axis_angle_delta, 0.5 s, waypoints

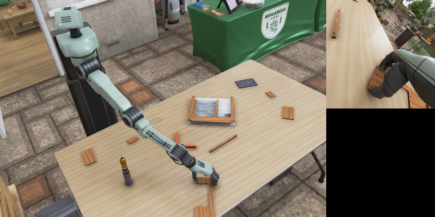R 793 329 23, 0 0 -100, 56 83 0, 76, tips 19 9 149, 27 104 150, 5 104 150, -16 105 145. Base. Camera 1614 -219 1331, -72 31 -63, 47 88 -10

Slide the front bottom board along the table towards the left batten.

position: 0.0 -0.1 -0.4; gripper: 5.5; thumb: 0.1 1.3 0.0; index: 0.0 -0.6 -0.1; middle: 0.0 -0.5 -0.1; ring: 0.0 -0.7 0.0
base: 0.0 0.0 0.0
